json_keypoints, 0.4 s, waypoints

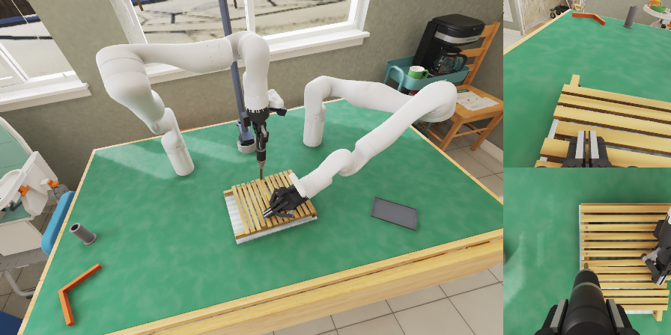R 281 20 267, 0 0 -100, 100 7 0, 36. L 456 -1 69, 7 -86 -50, -97 -17 15, 3. Camera 908 -95 795, -69 8 -72, 21 97 -10
{"right": {"points": [280.9, 19.4, 386.9, 253.1, 17.9, 266.9, 308.8, 22.0, 266.9]}, "left": {"points": [448.0, 102.3, 129.0, 445.3, -3.1, 70.6, 467.5, 0.7, 67.2]}}

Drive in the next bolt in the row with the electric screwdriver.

{"right": {"points": [282.3, 19.2, 385.8, 258.9, 17.6, 265.8, 305.5, 21.0, 265.8]}, "left": {"points": [448.2, 102.1, 127.5, 443.1, -3.5, 69.0, 469.5, 1.0, 65.0]}}
